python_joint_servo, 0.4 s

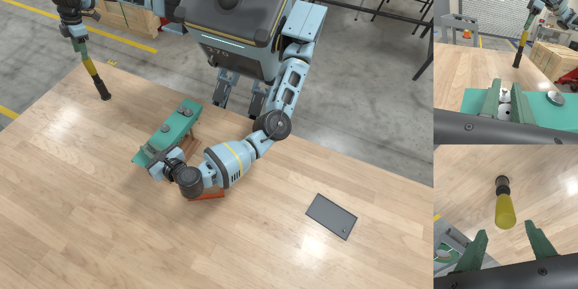R joints 136 93 -81 117 -89 102 -137, 395 -506 249, 21 -7 -98, 34 94 0, 58. L joints 101 10 -62 45 140 -76 94, 615 -48 197, -27 -95 -15, -96 27 -1, 17. Torso joints 355. Base. Camera 904 370 901, -47 -27 -84, -46 89 -2
right.servo_j([2.375, 1.626, -1.422, 2.038, -1.548, 1.787, -2.391])
right.gripper.move(0.058)
left.servo_j([1.771, 0.167, -1.088, 0.786, 2.443, -1.330, 1.644])
left.gripper.move(0.017)
torso.move(0.355)
base.move(0.000, 0.000, 0.000)

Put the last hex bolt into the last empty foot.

right.servo_j([2.380, 1.625, -1.418, 2.037, -1.546, 1.793, -2.391])
left.servo_j([1.806, 0.301, -1.103, 0.882, 2.433, -1.381, 1.614])
torso.move(0.353)
